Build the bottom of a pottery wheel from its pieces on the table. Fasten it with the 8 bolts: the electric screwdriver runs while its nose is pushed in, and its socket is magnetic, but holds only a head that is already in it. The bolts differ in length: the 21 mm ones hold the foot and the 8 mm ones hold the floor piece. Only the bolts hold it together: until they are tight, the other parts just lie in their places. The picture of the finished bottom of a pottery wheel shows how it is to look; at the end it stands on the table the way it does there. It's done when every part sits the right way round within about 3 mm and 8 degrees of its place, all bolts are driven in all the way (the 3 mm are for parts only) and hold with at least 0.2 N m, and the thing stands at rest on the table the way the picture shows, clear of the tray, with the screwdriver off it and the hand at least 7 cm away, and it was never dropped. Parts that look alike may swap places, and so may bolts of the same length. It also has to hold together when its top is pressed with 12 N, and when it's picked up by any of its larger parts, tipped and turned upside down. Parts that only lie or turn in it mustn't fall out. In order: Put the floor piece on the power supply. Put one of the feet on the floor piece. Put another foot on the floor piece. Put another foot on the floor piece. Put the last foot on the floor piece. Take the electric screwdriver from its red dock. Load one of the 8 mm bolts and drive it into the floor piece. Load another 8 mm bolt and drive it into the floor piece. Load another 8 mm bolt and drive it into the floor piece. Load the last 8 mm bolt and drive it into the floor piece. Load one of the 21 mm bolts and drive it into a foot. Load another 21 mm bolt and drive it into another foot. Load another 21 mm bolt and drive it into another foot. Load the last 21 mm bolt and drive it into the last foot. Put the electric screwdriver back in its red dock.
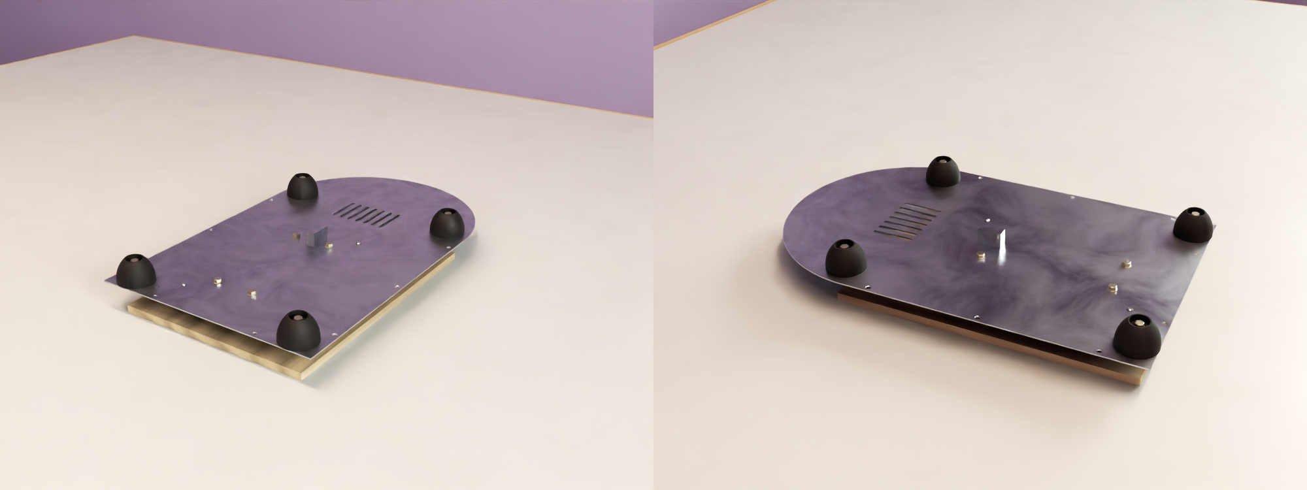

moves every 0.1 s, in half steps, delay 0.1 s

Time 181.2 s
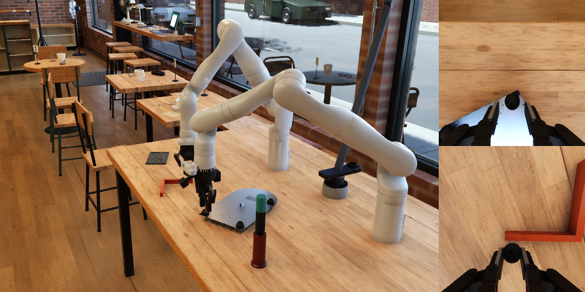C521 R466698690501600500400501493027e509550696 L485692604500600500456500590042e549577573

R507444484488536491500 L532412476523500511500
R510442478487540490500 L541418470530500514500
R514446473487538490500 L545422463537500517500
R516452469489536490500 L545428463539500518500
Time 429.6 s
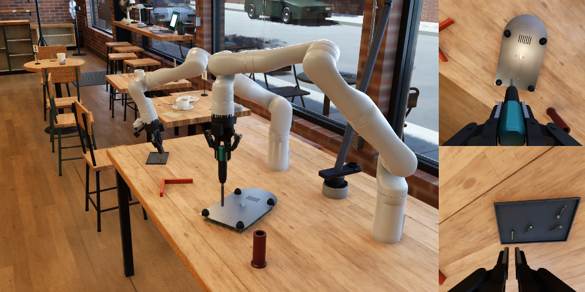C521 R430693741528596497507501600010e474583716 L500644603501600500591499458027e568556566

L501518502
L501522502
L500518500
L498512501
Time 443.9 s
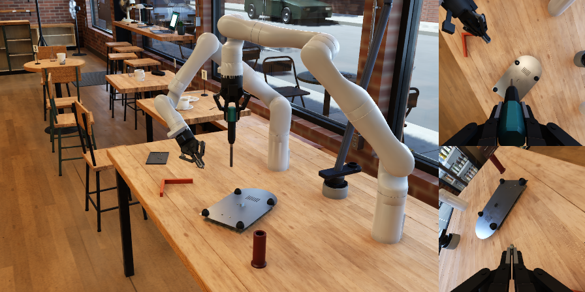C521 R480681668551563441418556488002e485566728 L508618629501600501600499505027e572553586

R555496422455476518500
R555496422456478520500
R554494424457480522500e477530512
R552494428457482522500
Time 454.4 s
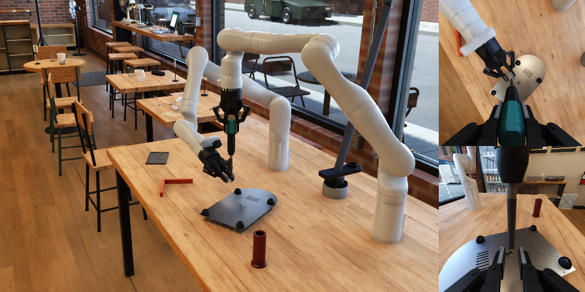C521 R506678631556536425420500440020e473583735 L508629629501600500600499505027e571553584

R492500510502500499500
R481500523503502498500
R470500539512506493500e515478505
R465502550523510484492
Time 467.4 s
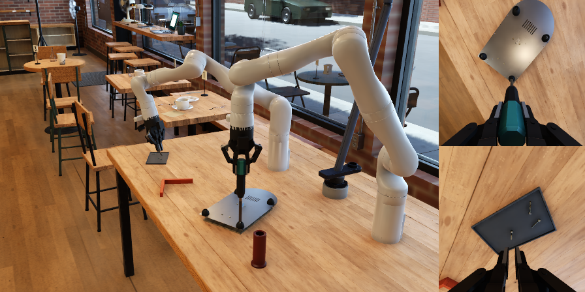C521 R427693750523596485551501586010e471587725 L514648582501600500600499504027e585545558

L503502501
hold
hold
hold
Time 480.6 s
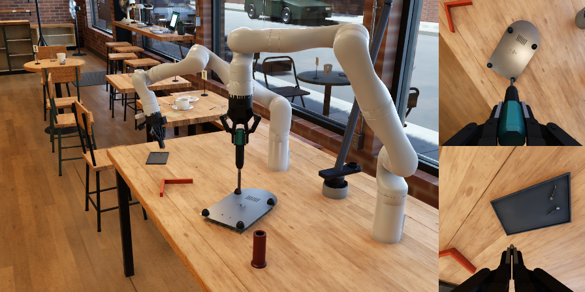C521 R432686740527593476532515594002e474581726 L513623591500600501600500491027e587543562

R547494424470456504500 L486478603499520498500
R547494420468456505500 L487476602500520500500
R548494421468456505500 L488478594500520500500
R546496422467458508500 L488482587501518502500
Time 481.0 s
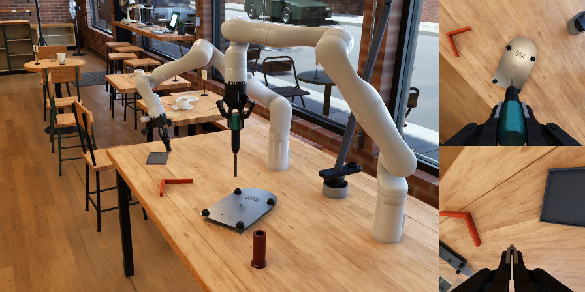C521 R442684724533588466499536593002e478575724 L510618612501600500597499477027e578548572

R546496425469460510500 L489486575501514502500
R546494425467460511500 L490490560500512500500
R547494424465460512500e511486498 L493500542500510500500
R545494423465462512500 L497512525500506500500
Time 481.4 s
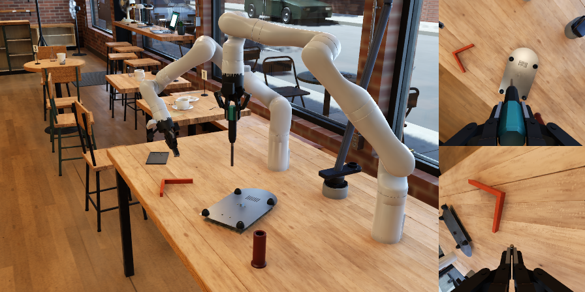C521 R452683707539581457469556577002e482570725 L508615627501600500594499466027e572553583

R546494422466462514500 L497512511501504502500
R546496425464464515500
R546494425463466516500
R546494425463466516500
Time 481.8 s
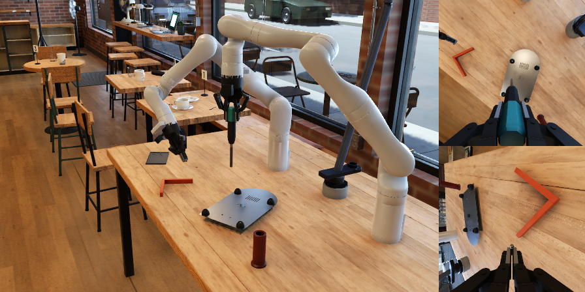C521 R462682690544574448444567548002e483568725 L508618629500600500593500464027e570554585

R547494424464466518500
R548494426463468520500
R548494426461470521500
R549492427461470521500
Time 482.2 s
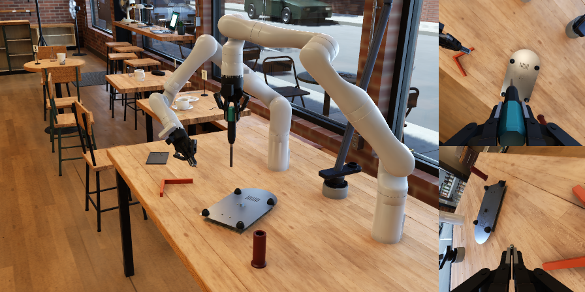C521 R472681674548565441426566513002e484568727 L508618629500600500593500464027e571554585

R553494430461472521500e494508506
R554494432460474522500
R555496433460474522500
R557496437462476523500
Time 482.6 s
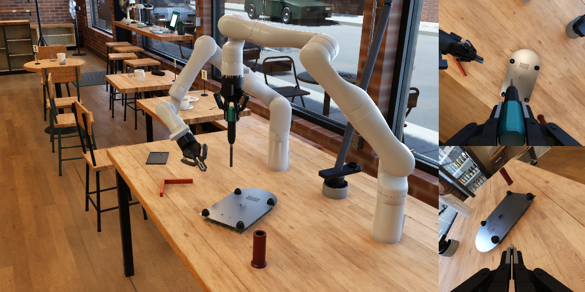C521 R483680658551555434417552479002e483569728 L508618629500600500593500464027e571554585

R560496437461478524500e481528535
R558496438459478525500e475544562
R558496441461480524500
R553494441464484525500e474548535
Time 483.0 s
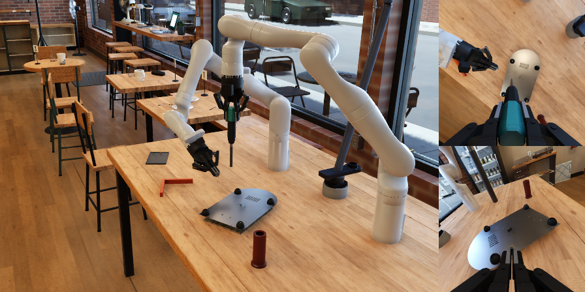C521 R496679645555544429416526452002e479575735 L508618629500600500593500464027e571554585

R545496447469486522500
R532500457473490517500
R524500466483494510500
R518500475491498505500
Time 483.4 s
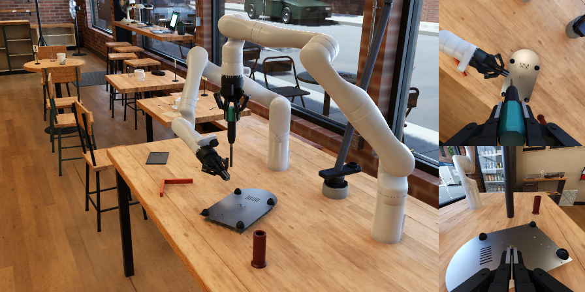C521 R504678634556536425419502441002e474585740 L508618629500600500593500464027e571554585

R512500485
hold
hold
hold
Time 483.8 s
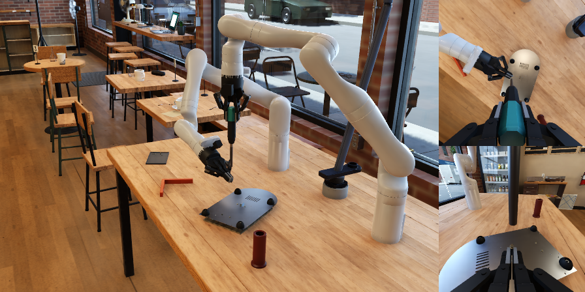C521 R507678631556536425420500440002e472587740 L508618629500600500593500464027e571554585

hold
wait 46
L500502500
L501512502
L501522502
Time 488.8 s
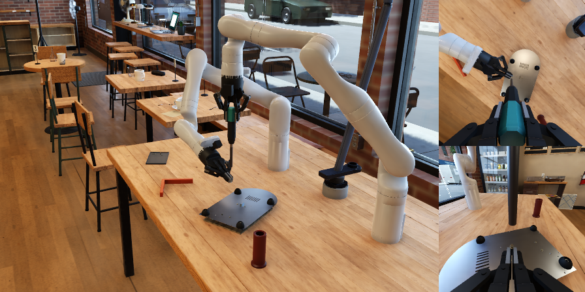C521 R507678631556536425420500441002e472587740 L508618629500600500593500464027e571554585

L502528499500498500500
L502526499
L502520499
L501514502
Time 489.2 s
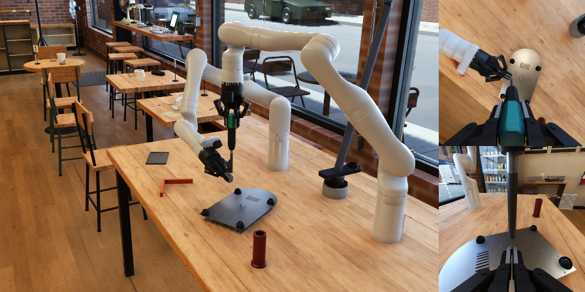C521 R507678631556536425420500441002e472587740 L508624629500600500594500465027e571553583

L498510501
L500508500
R500498500 L500506500
L500504500
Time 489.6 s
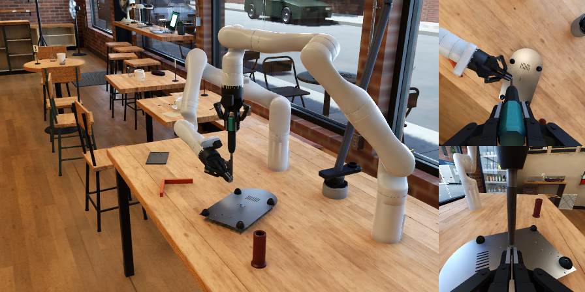C521 R507678631556536425420500441002e472587740 L508627629500600500594500465027e571553583

L500502500
L500502500
hold
L500500500
hold
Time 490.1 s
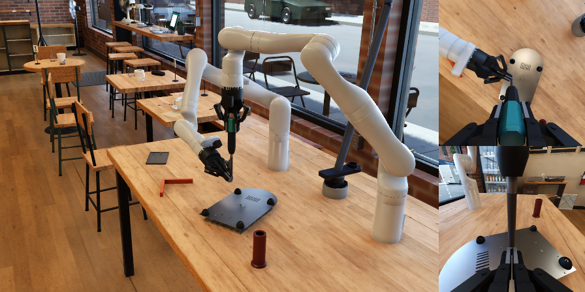C521 R507678631556536425420500441002e472587740 L508628629500600500594500465027e571553582

L500500500
L500502500
hold
L500502500
L500500500
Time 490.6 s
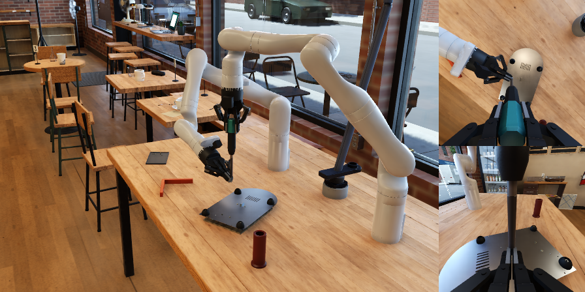C521 R507678631556536425420500440002e472587740 L508628629500600500594500465027e571554582

hold
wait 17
R500500500500500500514
R500500500500500500512
hold
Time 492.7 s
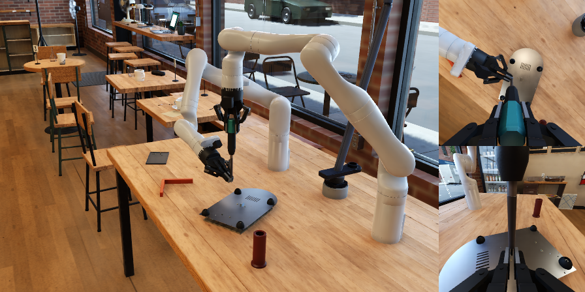C521 R507678631556536425420500441018e472587740 L508629629500600500594500465027e571554582

hold
R498502501
R490502511502500499500
R479500527504502495500
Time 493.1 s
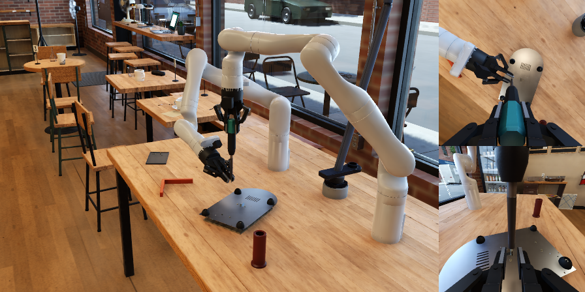C521 R506678632556536425420500440018e472587740 L508629629500600500594500465027e571554582

R467498541514508489500
R462500549525512483492
R455502553532518476500
R451504558537520473500
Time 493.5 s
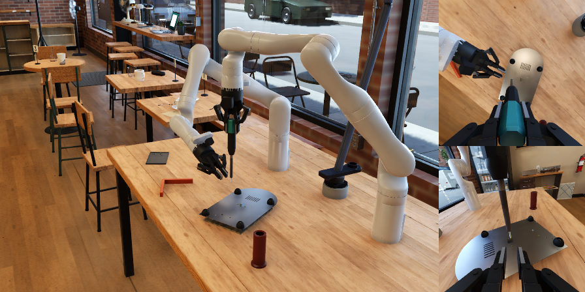C521 R500678639555539426417512445018e475582741 L508629629500600500594500465027e571554582

R446504561539522471500
R444502562539524471500e522464479
R444504562539526471500 L515498498
R444504562539526471500 L539498495
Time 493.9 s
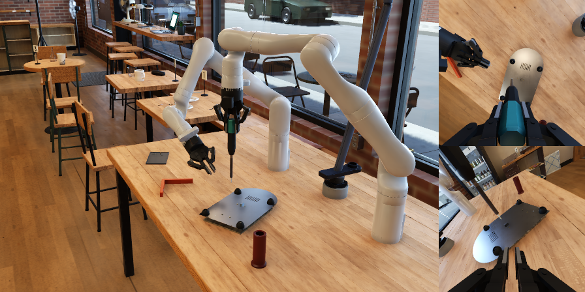C521 R488679654551549429416545471010e480574739 L508629629500600500594500465027e571554582

R446506566539528471500 L563496492
R446504566538530474500 L583496489
R448504567538532474500 L598498487
R451504570536532475500 L602498487
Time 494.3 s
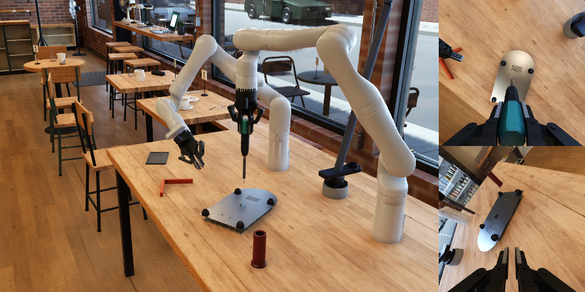C521 R478680667547557433423564500010e483569736 L520629628500600500594500465027e581546578

R456504574536534475500 L597506485
R456502574535536476500 L583516486
R457504576535536476500 L562530490
R460506576535536476500 L537540496
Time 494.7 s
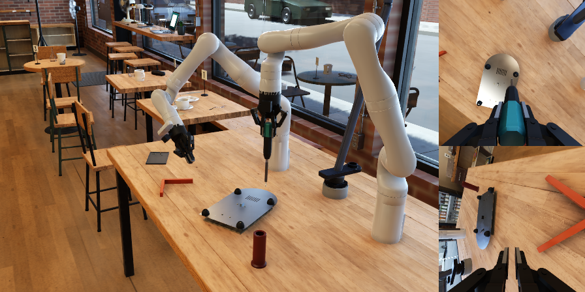C521 R467680685542567439444572540010e485567735 L542632624500600500594500465027e598537573

R460504576533538477500 L517542497
R460504576532540480500 L504536500
R461506578532540480500e496502490 L498522501
R460504576532540480500
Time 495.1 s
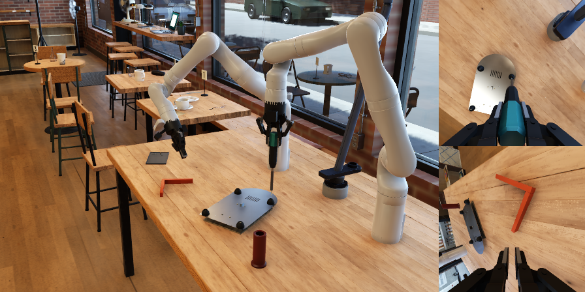C521 R458681701536575444472566570010e486566735 L545640624500600500594500465027e600537573

R460506576531542481500
R460506576530544484500
R461506578528544485500
R460504576528544485500
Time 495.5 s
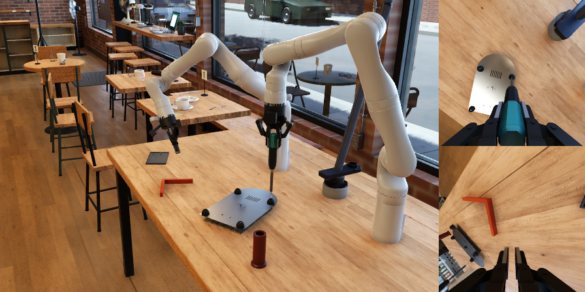C521 R450682718531582451506550587010e484568734 L545641624500600500594500465027e599537573

R460506576528546485500
R459504575527546486500
R458502577525548487500
R458502577524548490500
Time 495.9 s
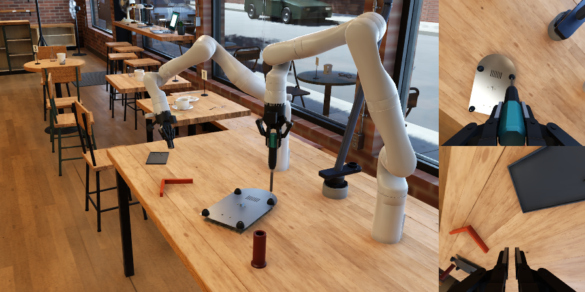C521 R441683734525588459540529587010e481571735 L545640624500600500594500465027e599537573

R461504578524548490500
R462504575523550491500
R463508574522550494500e484524505
R464516571522548494500
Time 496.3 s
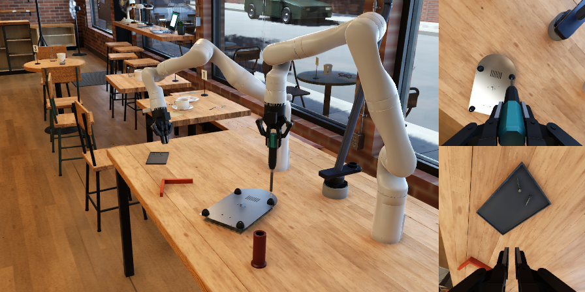C521 R433683751517593466571512569010e478576737 L545640624500600500594500465027e599537573

R470524558518544496500
R477530542515536498500
R488534526511526498500
R495534510
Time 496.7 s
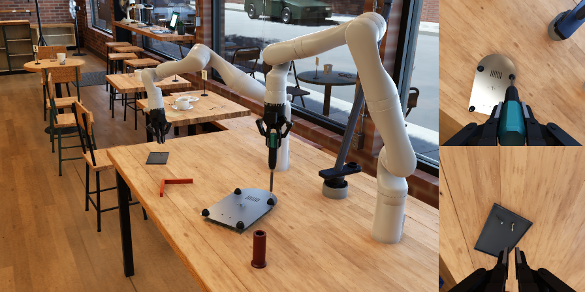C521 R427689762512596474589501546010e475582738 L545640624500600500594500465027e599537573

R498522501503504501500
hold
hold
hold
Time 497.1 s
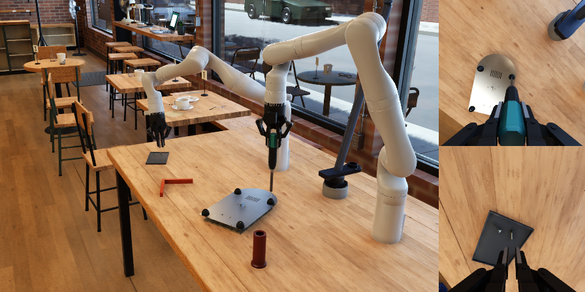C521 R427693763511596475591500542010e474584738 L545640624500600500594500465027e599537573

R500500500
hold
hold
hold
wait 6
